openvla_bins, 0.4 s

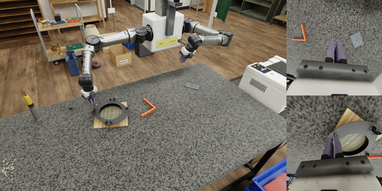R -353 35 1238, 1 76 65, 69 -48 54, 8. L 285 -260 1319, -32 58 75, 86 -16 49, 6. Base. Camera 942, 0 -76 -65

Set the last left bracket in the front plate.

149 122 129 128 131 130 24 128 128 128 128 128 128 22 128 128 128
